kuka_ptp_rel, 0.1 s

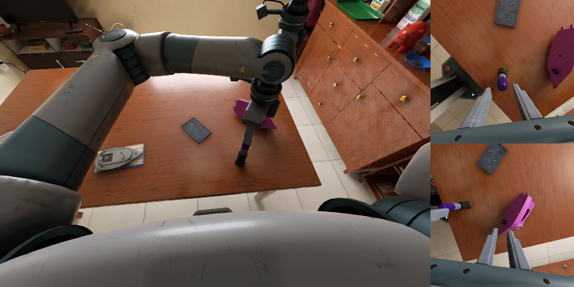R joints 116 44 -114 106 -73 81 -10, 584 -256 317, 0 0 -100, 92 -39 0, 23. L joints 87 -5 -85 107 -91 96 -10, 402 -155 245, -1 0 -100, 85 -53 0, 52. Torso joints 735. Base. Camera 123 -9 683, 50 -5 -86, -9 -100 0

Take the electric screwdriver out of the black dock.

L: PTP_REL {A1 -0.08, A2 0.01, A3 -0.08, A4 -0.01, A5 -0.09, A6 -0.05, A7 -0.03}
